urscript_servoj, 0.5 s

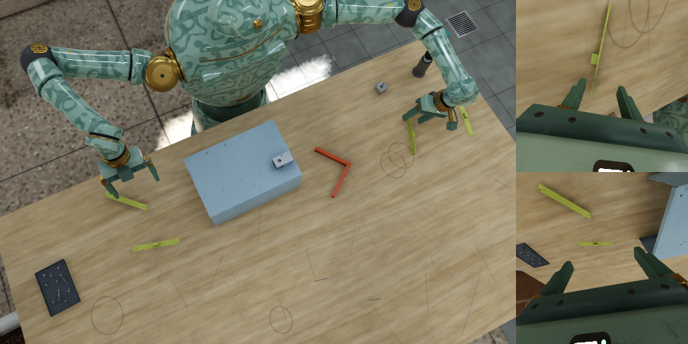R joints 58 120 -28 130 134 -83 47, 397 -434 222, 34 0 -94, 0 100 0, 110. L joints 113 69 -108 70 152 -108 8, 511 482 50, -16 -35 -92, -38 -84 39, 56. Torso joints 171. Base. Camera 862 -271 1384, -29 13 -95, 43 90 0
servoj([1.0181, 2.0981, -0.4920, 2.2688, 2.3320, -1.4409, 0.8223]) # right
rq_move(0) # right
servoj([1.9716, 1.2094, -1.8821, 1.2165, 2.6514, -1.8931, 0.1407]) # left
rq_move(125) # left
set_torso([0.171])
set_base([0.000, 0.000, 0.0000])

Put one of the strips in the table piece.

servoj([1.9339, 1.1968, -1.8775, 1.1712, 2.6455, -1.8734, 0.0914]) # left
rq_move(225) # left
